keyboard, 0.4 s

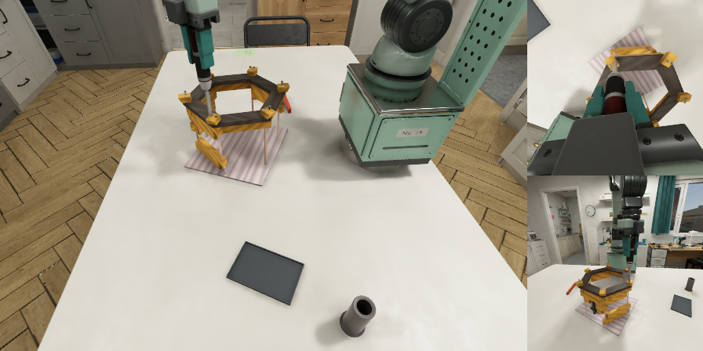R -133 238 573, 0 100 0, -75 0 66, 30. Camera 584, -1 72 70, 100 1 0

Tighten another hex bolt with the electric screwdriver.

> a1 r6 q1 x30
